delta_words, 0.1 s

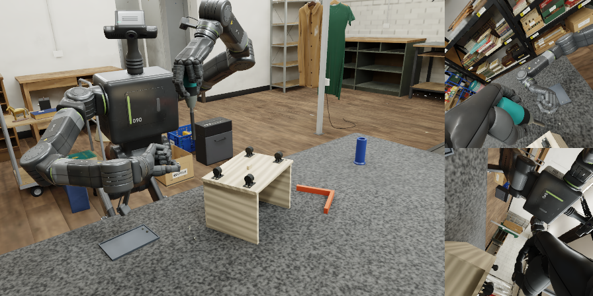R -138 386 901, 88 21 43, -44 -2 90, 0, tips 18 39 107, 19 51 108, 6 45 63, -10 43 56, -22 42 51. L -95 179 912, 0 100 0, 62 0 79, 29, tips 15 -23 124, 23 -68 125, 6 -67 125, -10 -43 56, -22 -41 51. Base. Camera 600, -2 35 94, 100 4 0

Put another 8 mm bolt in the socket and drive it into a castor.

R left 1 up 1 away 1 tipaway 0t502515490i504486490m500500500r500500500l500500500 L left 37 down 5 near 15 cw 16 close 15t503473492i498513496m500512496r500500500l501501501 B500500500
